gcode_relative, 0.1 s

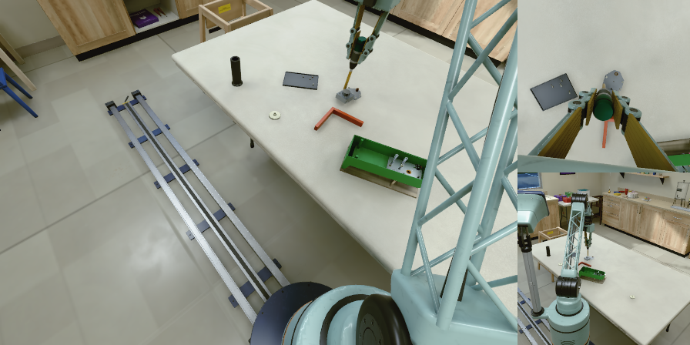R 904 -105 170, 0 1 -100, -64 -77 0, 33. Base. Head 2 57. Camera 50 213 663, 55 2 -84, 4 -100 0

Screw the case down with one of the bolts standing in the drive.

G91 G1 X0.0 Y0.0 Z-0.8 A0.0 B0.0 C0.0 S0.2
